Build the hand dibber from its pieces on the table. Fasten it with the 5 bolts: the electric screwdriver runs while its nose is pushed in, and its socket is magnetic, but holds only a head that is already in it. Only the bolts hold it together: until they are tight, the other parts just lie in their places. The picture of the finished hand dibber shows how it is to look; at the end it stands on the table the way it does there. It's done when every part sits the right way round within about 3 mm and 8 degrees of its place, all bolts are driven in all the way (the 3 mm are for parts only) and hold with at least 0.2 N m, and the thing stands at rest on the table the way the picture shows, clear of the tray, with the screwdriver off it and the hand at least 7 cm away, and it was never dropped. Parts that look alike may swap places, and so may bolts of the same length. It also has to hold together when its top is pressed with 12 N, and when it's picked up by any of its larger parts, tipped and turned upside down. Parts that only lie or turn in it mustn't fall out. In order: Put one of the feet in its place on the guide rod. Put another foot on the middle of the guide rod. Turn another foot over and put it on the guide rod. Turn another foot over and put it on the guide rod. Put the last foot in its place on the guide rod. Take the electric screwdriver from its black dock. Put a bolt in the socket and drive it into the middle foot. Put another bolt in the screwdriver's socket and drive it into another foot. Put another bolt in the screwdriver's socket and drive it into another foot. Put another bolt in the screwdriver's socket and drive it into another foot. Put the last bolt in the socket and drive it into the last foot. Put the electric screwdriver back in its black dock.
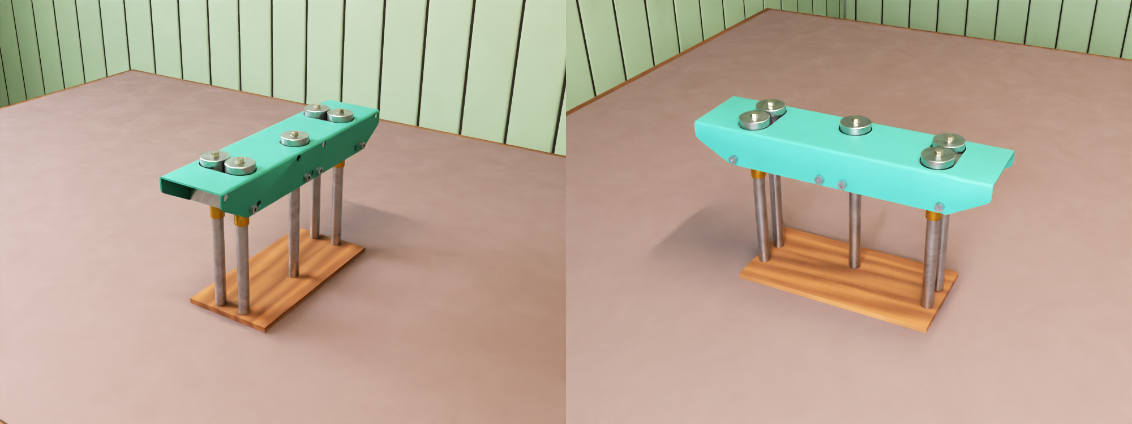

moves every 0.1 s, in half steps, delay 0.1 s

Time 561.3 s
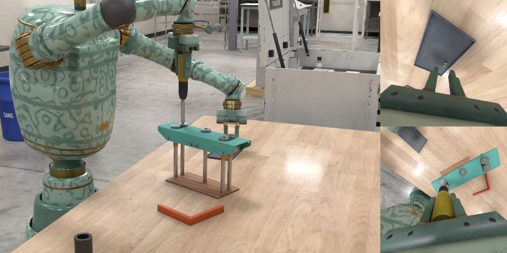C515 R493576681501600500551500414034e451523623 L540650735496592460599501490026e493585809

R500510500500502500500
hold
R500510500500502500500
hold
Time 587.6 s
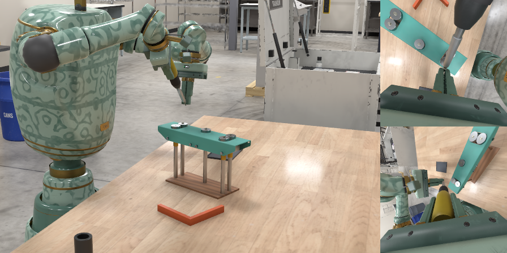C515 R484569656527571565498568427034e410546584 L497600685492598480407500536003e508571763

R500500504486462465500
R499500503482454455500
R499500503484456459500
R499498503488464468500
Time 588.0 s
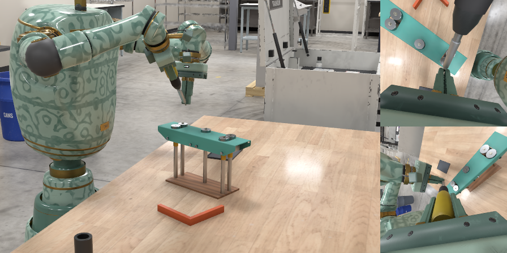C515 R484570656527571565533557425034e411549584 L497600686492598480407500536003e508570763

R499500503500494494500
R499500503512530525500
R499500503519552548500 L498498501
R501498502523560558500
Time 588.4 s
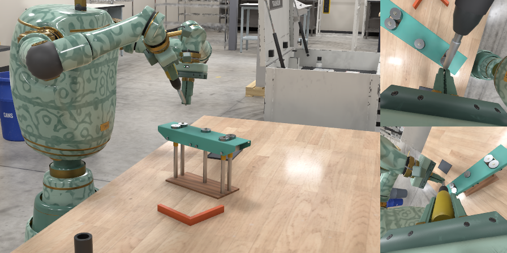C515 R484570656527571565539554425034e411550584 L497600686492598480407500536003e508571763

R501500502523564560500e494474500
R498500501525566559500
R498498501524562555500
R498498501520554552500
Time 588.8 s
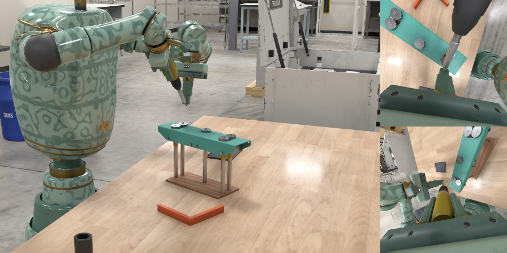C515 R485570657527571565476570433034e410545584 L497600686492598480407500536000e508570763

R498498501508522520500
R498496501492478480500
R498496501484450453500
R499496503480440443500
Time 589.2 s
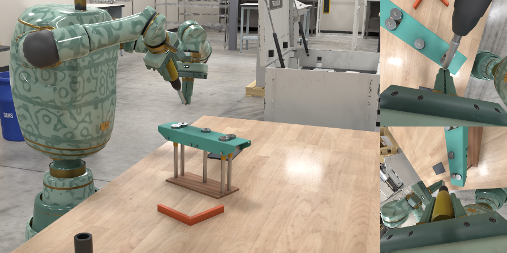C515 R485570657526572565457569441034e410544584 L497600686492598480407500536002e508570763

R499498503477436440500
R499498503476436439500e506514500
R499498503477440442500
R499498503480446450500
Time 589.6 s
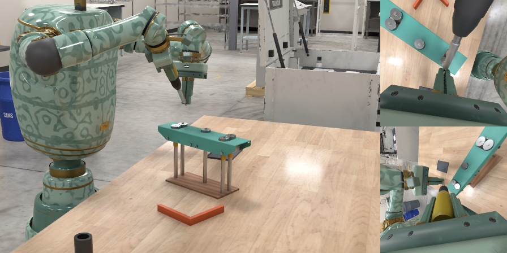C515 R484570657527571565520562424034e411548584 L497600686492598480407500536003e509571763

R499498503486462465500
R499500503495484487500
hold
hold
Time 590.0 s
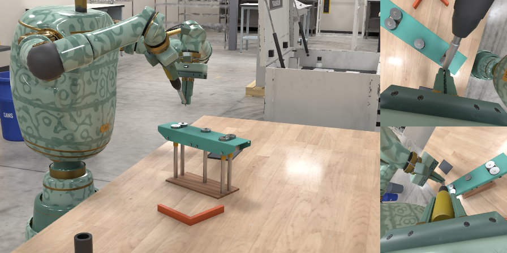C515 R485570657527571565555544429034e412550584 L497600686492598480407500536003e509571763

hold
R496498501
hold
hold
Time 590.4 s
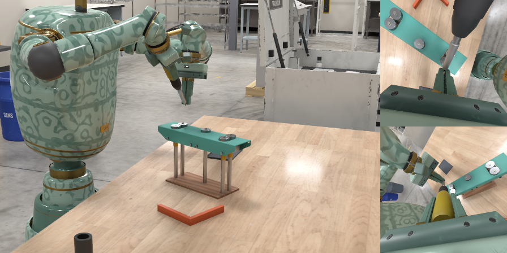C515 R485570657527571565554545429034e412550584 L497600686492598480407500536003e509571763

hold
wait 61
L498500501499500498514
L498500501499500498512
hold
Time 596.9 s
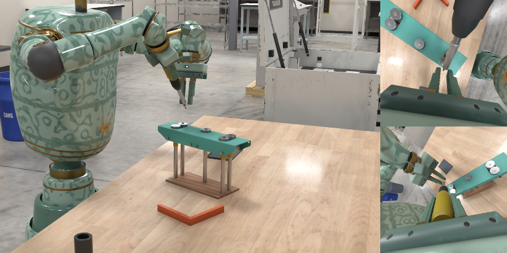C515 R484571657527571565554545429034e412550584 L497600686493598480407500536017e509571763

hold
L500498500
L499496503
L500492504
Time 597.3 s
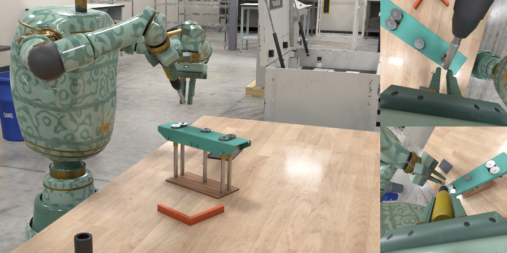C515 R485571657527571565554545429034e412550584 L497600686493598480407500536015e509571763

R498496501499500498500 L503482514
R499494503496498500500 L505474524501496502500
R501492513484498504500 L508472542503486503500
R504492526471498509500 L511472560506472504500
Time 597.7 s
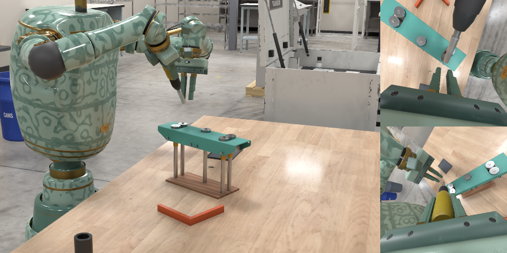C515 R485570657526573563555543428034e412550584 L498596689492598480406500534015e510568766

R508492542455496516500 L515482582509456507500
R510492554442496521500 L516490597512444508500e496468589
R513492560437496520500 L517496603512438508500
R509492557439494520500 L516500606513434506500
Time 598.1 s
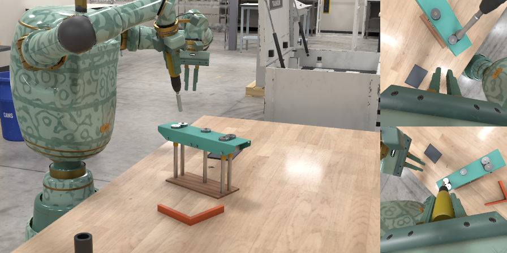C515 R487569666513593533553522418034e429535594 L501593707494599484400494499015e510560781

R507494545451494517500 L513500604513434506500
R504498531466496511500 L513498604513432506500
R502500516483498507500 L512498601512434504500
R500502504494500502500 L512500603514434503500
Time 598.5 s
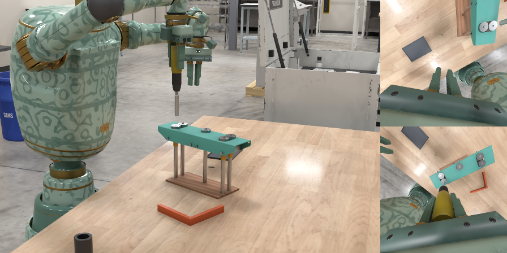C515 R488569675501600501554500416034e443519616 L504593730497599490413493451015e505554802

R498500501 L515498604513432501500
L515494599511436500500
L515496588508444499500
L513500572508454499500
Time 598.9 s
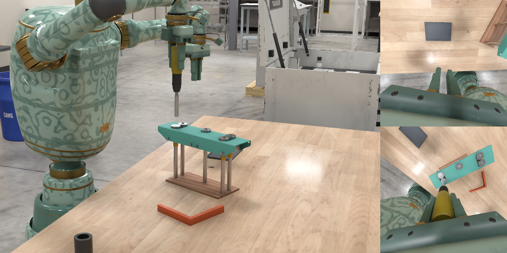C515 R488569675501600500554500416034e445518618 L507592751499600497446497416015e494550820

L509500546506470500500
L504500522504486500500
hold
L499500503502498499500
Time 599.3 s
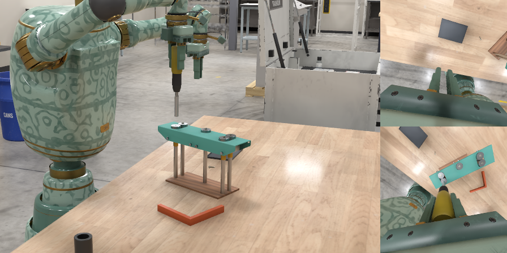C515 R488569675501600500554500416034e445518618 L509592759500600500463500407015e488549827

hold
hold
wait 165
L498498501500500500511
L499500498500502500500
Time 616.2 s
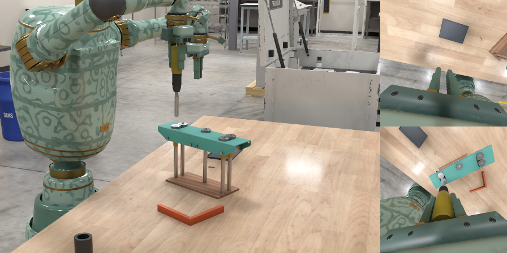C515 R488569675501600500554500416034e445518618 L509592759500600501464501407015e488549827

L500504496500506500500
L502516484500522500500
L503530469498542501500
L507546452498560501500e533534463
